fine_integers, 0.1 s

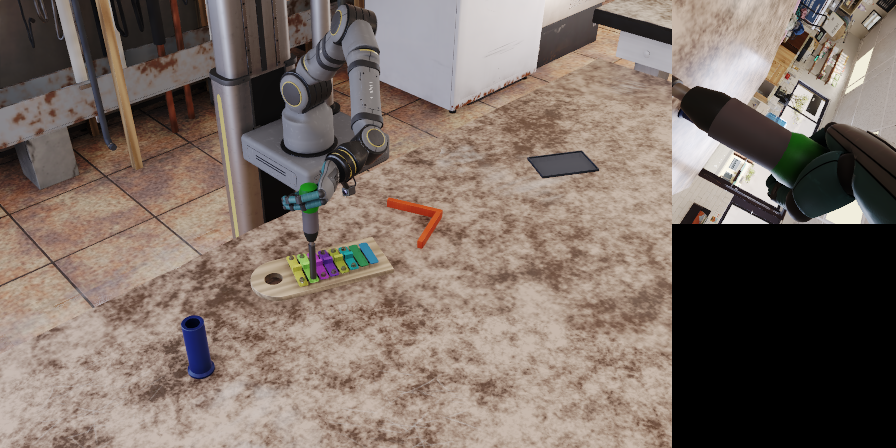R 464 -378 208, -47 -86 -22, 85 -50 16, 0, tips 12 36 101, 17 40 103, 4 36 101. Base. Camera 1393 -1051 967, -62 53 -58, 66 75 -3
46381,-37794,20773,18079,8829,-13117,0,1214,3640,10129,1747,4023,10285,370,3571,10063,0,0,0

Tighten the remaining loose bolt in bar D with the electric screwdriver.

46380,-37773,20570,18028,8828,-13172,0,1868,5506,9305,1548,1770,8790,403,3476,9931,0,-5,0
